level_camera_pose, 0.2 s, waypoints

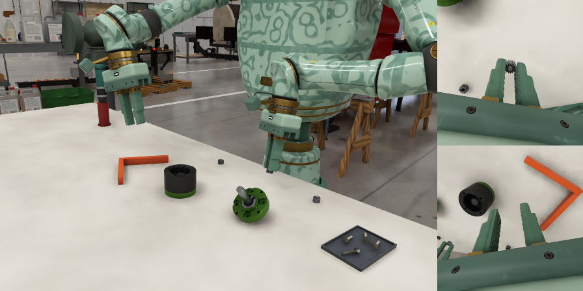R -189 213 787, 19 97 -16, -78 25 57, 28. L 129 301 746, -14 98 -16, -29 12 95, 14. Base. Camera 367, 1 33 94, 100 -3 0
R453553447519597484422525557028 L532575436486598484471512595014 B500500500

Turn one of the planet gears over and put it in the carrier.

R463547442531592478421538548028 L528572430468590469479526594000
